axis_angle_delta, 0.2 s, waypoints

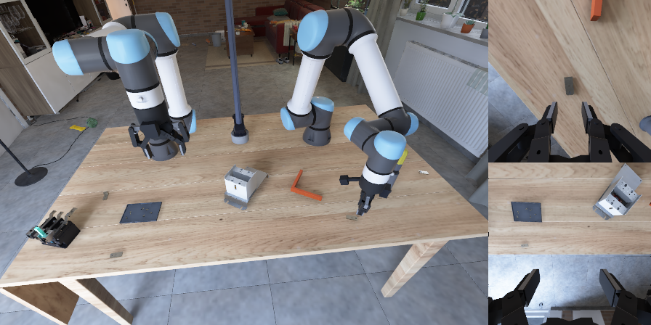R 571 -222 374, 1 1 -100, 0 100 1, 85. L 604 398 84, -2 0 -100, -86 51 1, 38. Camera 1102 -23 760, -76 2 -65, 8 100 -6

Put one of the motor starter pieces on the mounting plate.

right position: 0.0 0.0 0.0
left position: 0.0 0.5 -1.1; rotation: 0.02 -0.24 0.97 2.7
